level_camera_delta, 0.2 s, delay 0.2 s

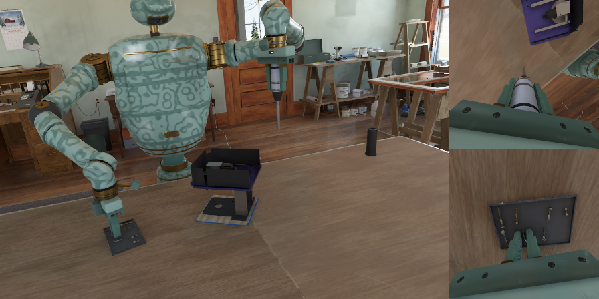R -376 522 808, 0 100 0, 59 0 -81, 12. L 152 170 1014, 0 100 0, -71 0 70, 36. Base. Camera 537, -3 34 94, 100 9 0

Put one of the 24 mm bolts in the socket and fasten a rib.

R497501498500500500495 L500499500500500500490 B500500500
